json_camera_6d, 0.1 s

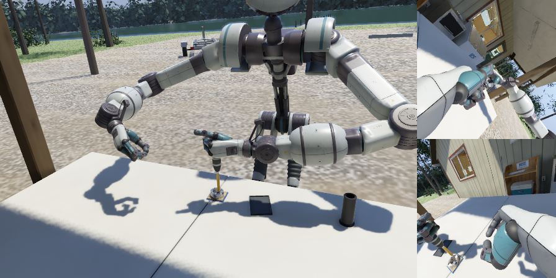R -236 61 1110, 81 56 16, -10 40 -91, 1, tips 24 43 133, 27 74 135, 8 54 92. L -20 -2 1120, -63 -27 73, 77 -36 53, 0, tips 84 -118 98, 32 -44 78, 7 -43 73. Base. Camera 675, -8 -92 -39
{"right": {"position": [-0.236, 0.061, 1.110], "rotation": [0.578, -0.721, -0.382, -0.100, 0.402, -0.910], "gripper": 0.001, "thumb": [0.024, 0.043, 0.133], "index": [0.027, 0.074, 0.135], "middle": [0.008, 0.054, 0.092]}, "left": {"position": [-0.020, -0.002, 1.120], "rotation": [-0.114, -0.893, -0.435, 0.766, -0.358, 0.534], "gripper": 0.000, "thumb": [0.084, -0.118, 0.098], "index": [0.032, -0.044, 0.078], "middle": [0.007, -0.043, 0.073]}, "base": [0.000, 0.000, 0.000]}

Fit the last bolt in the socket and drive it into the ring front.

{"right": {"position": [-0.236, 0.061, 1.110], "rotation": [0.578, -0.721, -0.382, -0.100, 0.402, -0.910], "gripper": 0.001, "thumb": [0.024, 0.043, 0.133], "index": [0.027, 0.074, 0.135], "middle": [0.008, 0.054, 0.092]}, "left": {"position": [-0.019, -0.002, 1.120], "rotation": [-0.116, -0.894, -0.432, 0.766, -0.358, 0.534], "gripper": 0.000, "thumb": [0.083, -0.118, 0.099], "index": [0.032, -0.049, 0.074], "middle": [0.007, -0.048, 0.069]}, "base": [0.000, 0.000, 0.000]}
